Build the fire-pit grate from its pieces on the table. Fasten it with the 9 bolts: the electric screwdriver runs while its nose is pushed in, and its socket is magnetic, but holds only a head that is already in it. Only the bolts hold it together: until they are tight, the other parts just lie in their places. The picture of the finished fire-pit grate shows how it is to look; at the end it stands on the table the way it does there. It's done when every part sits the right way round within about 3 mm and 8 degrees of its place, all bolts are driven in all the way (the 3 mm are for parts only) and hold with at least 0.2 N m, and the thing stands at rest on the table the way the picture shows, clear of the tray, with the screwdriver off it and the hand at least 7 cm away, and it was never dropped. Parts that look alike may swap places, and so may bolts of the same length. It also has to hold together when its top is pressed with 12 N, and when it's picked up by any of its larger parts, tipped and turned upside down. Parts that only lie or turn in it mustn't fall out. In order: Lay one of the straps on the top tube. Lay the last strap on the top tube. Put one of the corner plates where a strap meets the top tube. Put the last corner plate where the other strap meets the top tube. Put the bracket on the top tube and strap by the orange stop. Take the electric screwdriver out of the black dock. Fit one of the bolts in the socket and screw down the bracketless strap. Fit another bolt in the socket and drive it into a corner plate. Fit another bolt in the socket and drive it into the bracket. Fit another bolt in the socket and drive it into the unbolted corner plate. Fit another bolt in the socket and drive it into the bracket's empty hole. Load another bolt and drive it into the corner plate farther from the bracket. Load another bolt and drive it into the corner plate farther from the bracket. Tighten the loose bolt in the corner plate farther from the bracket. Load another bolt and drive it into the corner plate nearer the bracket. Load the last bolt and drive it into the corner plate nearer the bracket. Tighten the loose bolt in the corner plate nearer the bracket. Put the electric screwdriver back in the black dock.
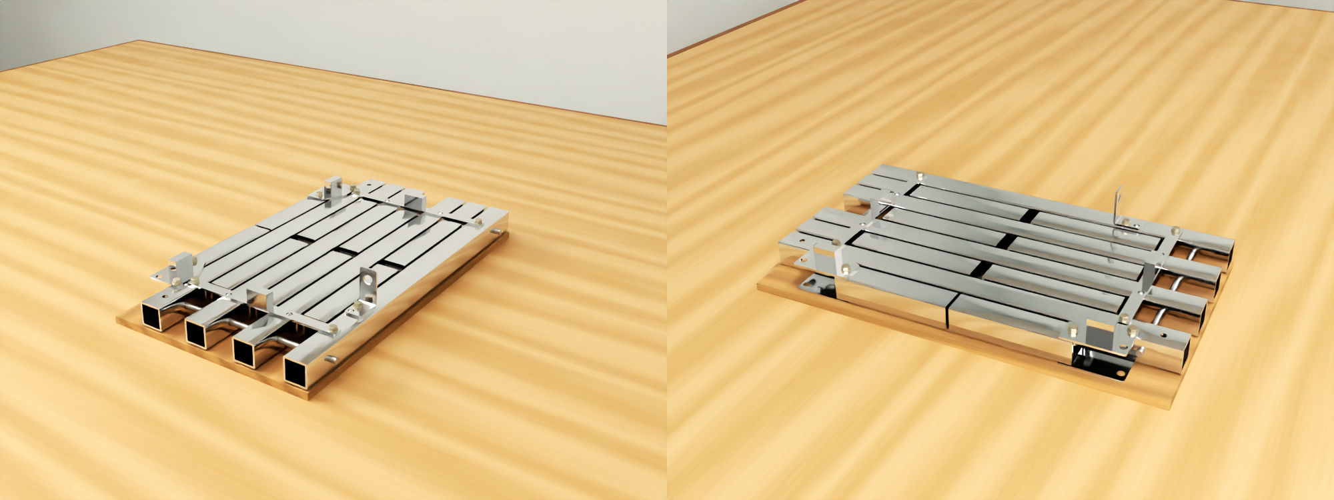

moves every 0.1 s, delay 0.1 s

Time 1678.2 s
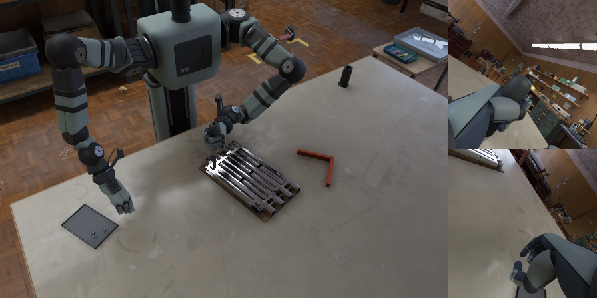C545 R429729405500600497562498422004t515527590i515552592m505536562r491534555e408617447 L488691440416489446445509583000t531445585i516472562m505473561r493476557e562670507

R483496485501529500500 L500500501499500500500
R483496484500529500500
R482496483500529500500 L500499502
R481496483500528500500 Lm500490485
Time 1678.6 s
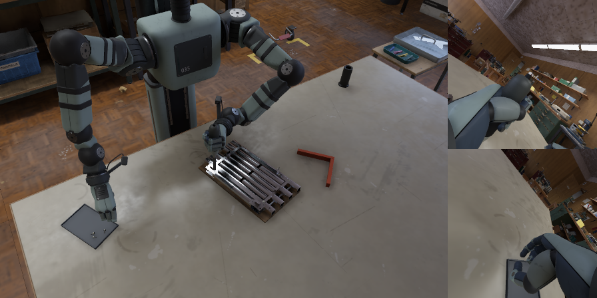C545 R421728398499600499525499403004t515527590i515552592m505536562r491534555e412615447 L488691440416488446445510583000t531445585i516472562m504473561r493476557e562671507

R481497482500526500500
R481498483501523500500
R483499484501519500500 Lm501490486
R485502485500516500500
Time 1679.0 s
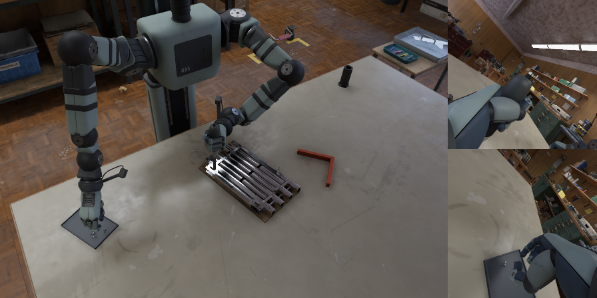C545 R413728390500600500491500400004t515527590i515552592m505536562r491534555e416616446 L488691440416488446445510583000t531445585i516472562m504473561r493476557e562671507

R488506488500512500500
R493509494500507500500
R497509499
R500506502
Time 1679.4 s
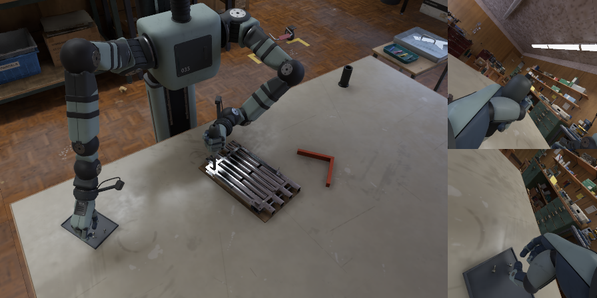C545 R410731387500600500480500402004t515527590i515552592m505536562r491534555e417620443 L488692440416488446445510583000t531445585i516472562m505473561r493476557e562671507

R501501502
hold
hold
L500499501
Lm500490485
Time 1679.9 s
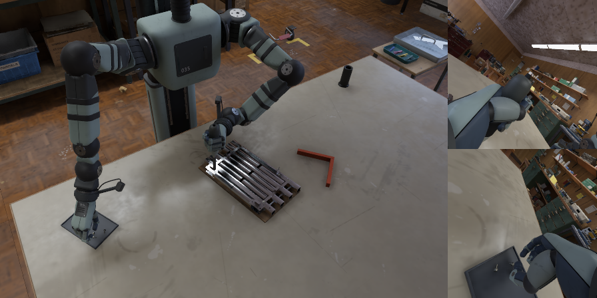C545 R410732387500600500480500402004t515527590i515552592m505536562r491534555e417621443 L488692440416488446445510583000t531445585i516472562m505473561r493476557e562671507

hold
hold
Lr500488489
hold
hold
Lr499488489
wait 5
Lr498488489
hold
hold
hold
hold
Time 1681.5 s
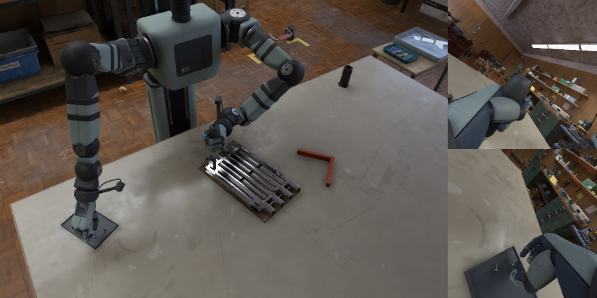C545 R410732387500600500480500402004t515527590i515552592m505536562r491534555e417621443 L488691440416488446445510583000t531445585i516472562m504473561r493476557e562671507

Lt498493496
hold
hold
Lm499490485
hold
hold
hold
Lm500490485
hold
hold
hold
Lm501490485
Lr499488489
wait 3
Lt497494496
hold
hold
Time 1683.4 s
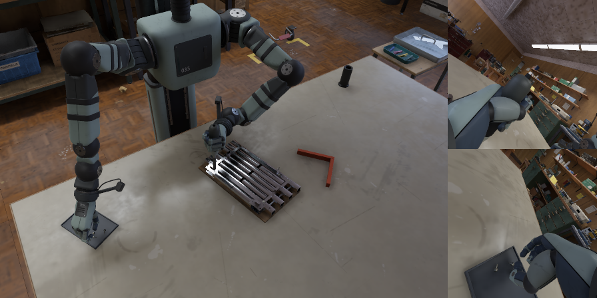C545 R410732387500600500480500402004t515527590i515552592m505536562r491534555e417621443 L488691440416488446445510583000t531445585i516472562m505473561r493476557e562671507

hold
hold
Lm500490485
hold
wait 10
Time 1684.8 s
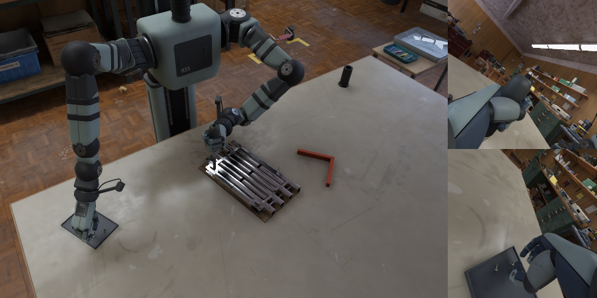C545 R410732387500600500480500402004t515527590i515552592m505536562r491534555e417621443 L488691440416488446445510583000t531445585i516472562m505473561r493476557e562671507

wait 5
Lt498494497
hold
Lm499490485
Lr500488488
hold
hold
Lm500490485
hold
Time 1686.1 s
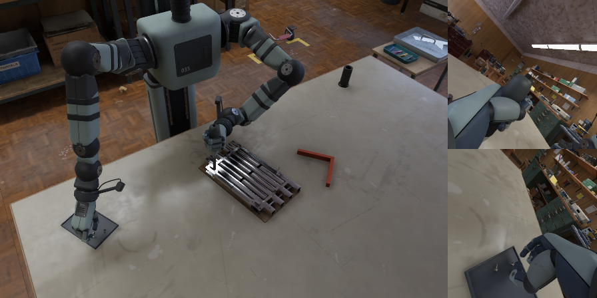C545 R410732387500600500480500402004t515527590i515552592m505536562r491534555e417621443 L488691440416488446445510583000t531445586i516472562m504473561r493476557e562671507

Lr499488489
hold
hold
Lr498488489
Lt498493496m501490485
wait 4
Lt497493495
hold
hold
Lm500490485
hold
hold
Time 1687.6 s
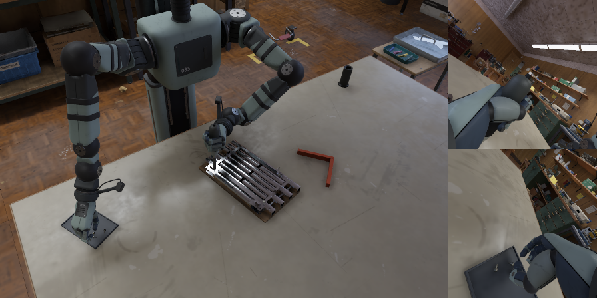C545 R410732387500600500480500402004t515527590i515552592m505536562r491534555e417621443 L488691440416488446445510583000t531445585i516472562m505473561r493476557e562671507

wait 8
Lt498494497
hold
hold
hold
hold
hold
Lr499488488
Lm499490485
hold
hold
hold
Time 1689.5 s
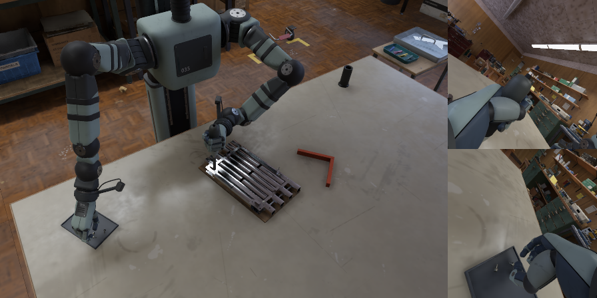C545 R410732387500600500480500402004t515527590i515552592m505536562r491534555e417621443 L488691440416488446445510583000t531445586i516472562m504473561r493476557e562671507

Lm500490485
Lt497493495r499488489
hold
hold
hold
Lm501490485
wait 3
Lt498494497
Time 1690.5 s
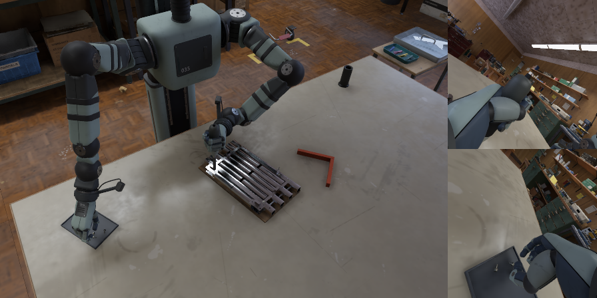C545 R410732387500600500480500402004t515527590i515552592m505536562r491534555e417621443 L488691440416488446445510583000t531445585i516472562m505473561r493476557e562671507

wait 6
Lm500490485
hold
hold
hold
hold
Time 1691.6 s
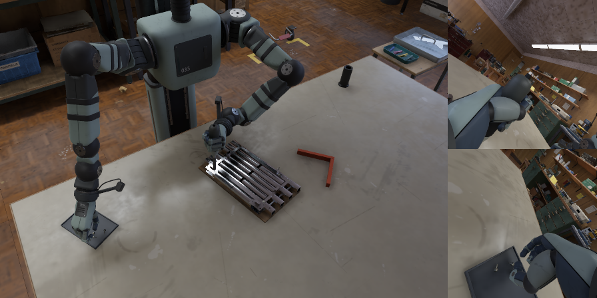C545 R410732387500600500480500402004t515527590i515552592m505536562r491534555e417621443 L488691440416488446445510583000t531445586i516472562m505473561r493476557e562671507

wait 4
Lt497494495
hold
hold
hold
Lt498494497
hold
hold
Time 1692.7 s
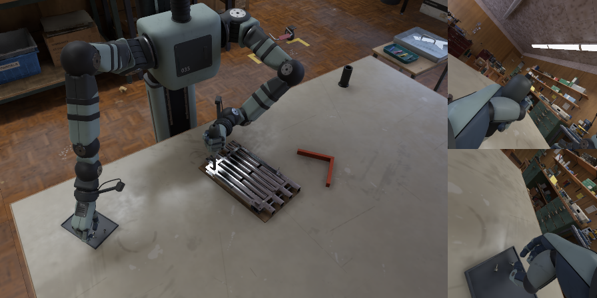C545 R410732387500600500480500402004t515527590i515552592m505536562r491534555e417621443 L488691440416488446445510583000t531445585i516472562m505473561r493476557e562671507

Lt498494497m499490485
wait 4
Lm500490485
hold
hold
Lm501490485
hold
Lt497494496
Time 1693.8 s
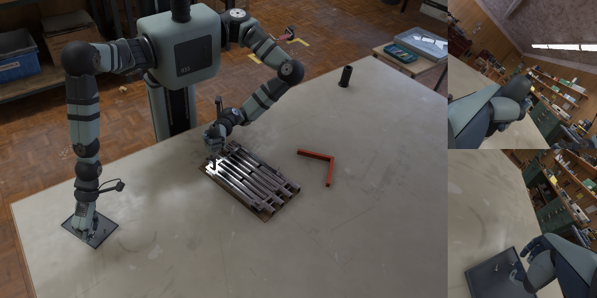C545 R410732387500600500480500402004t515527590i515552592m505536562r491534555e417621443 L488691440416488446445510583000t531445585i516472562m505473561r493476557e562671507

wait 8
Lm500490485
hold
hold
hold
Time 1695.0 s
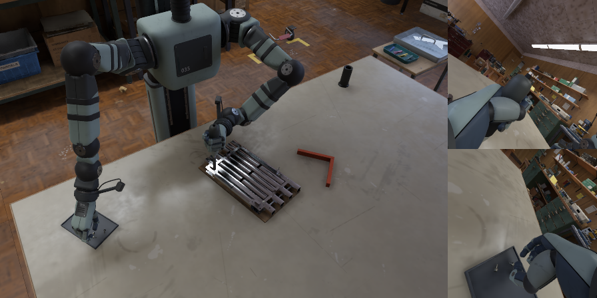C545 R410732387500600500480500402004t515527590i515552592m505536562r491534555e417621443 L488691440416488446445510583000t531445585i516472562m505473561r493476557e562671507

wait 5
Lr499488490
Lt498494496
hold
Lr499488489
hold
hold
hold
hold
Lr499488488
hold
hold
hold
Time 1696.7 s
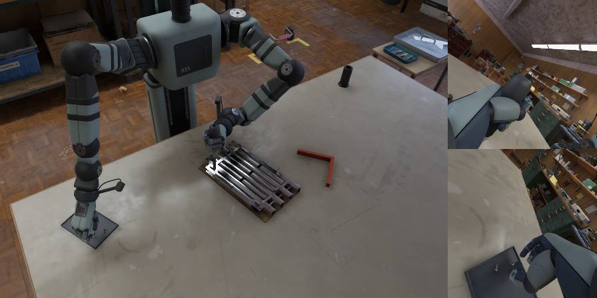C545 R410732387500600500480500402004t515527590i515552592m505536562r491534555e417621443 L488691440416488446445510583000t531445585i516472562m505473561r493476557e562671507

Lm499490485
L501500503t498493497
L502501504
L502501504
hold
Lm500490485
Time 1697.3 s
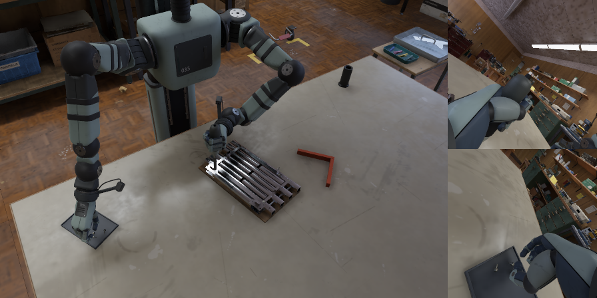C545 R410732387500600500480500402004t515527590i515552592m505536562r491534555e417621443 L488692441416488446445510583000t531445586i516472562m505473561r493476557e563672507

hold
hold
Lt497493495m501490485
hold
hold
hold
Lt498493495
hold
hold
hold
hold
hold
hold
Lt497494496
Lm500490485
Lt497494497
Lr498488488
hold
hold
hold
hold
hold
hold
Lr499488489
Lt498494496
hold
hold
hold
hold
hold
Lm499490485
hold
Lr499488489
hold
hold
Lm500490485
hold
Lm501490485
hold
hold
hold
hold
hold
Lt497495497
hold
hold
hold
hold
Lt498494497r500488489
hold
hold
hold
hold
Lr499488489
hold
Lr498488489
Lt498493496
Lm500490485
hold
hold
Lt497493495
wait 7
L501500502
L501501502
L501501502
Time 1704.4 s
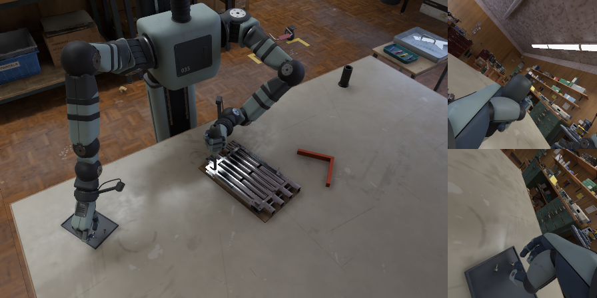C545 R410732387500600500480500402004t515527590i515552592m505536562r491534555e417621443 L488692441416488446445510583000t531445585i516472562m505473561r493476557e563672507

L500501502
L500501502
Lr499488488
L501501501
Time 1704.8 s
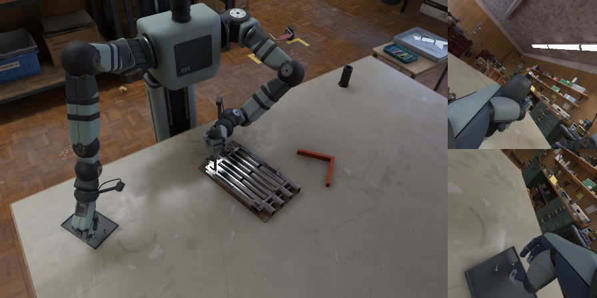C545 R410732387500600500480500402004t515527590i515552592m505536562r491534555e417621443 L488693441416488446445510583000t531445585i516472562m505473561r493476557e562672507

Lm499490485
Lt498494497
hold
hold
hold
Lm500490485r499488489
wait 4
Lm501490485
Lt498494495
L501501501
L501500501
hold
L502500502
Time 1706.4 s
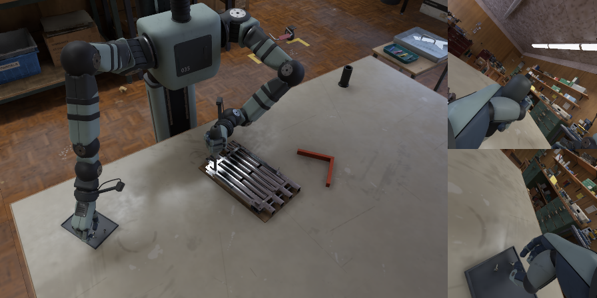C545 R410732387500600500480500402004t515527590i515552592m505536562r491534555e417621443 L489693441416489446445510583000t531445584i516472562m505473561r493476557e563672507

L501500503e503505504
Lt497494498
L500500503m500491485e503507505
L499500503
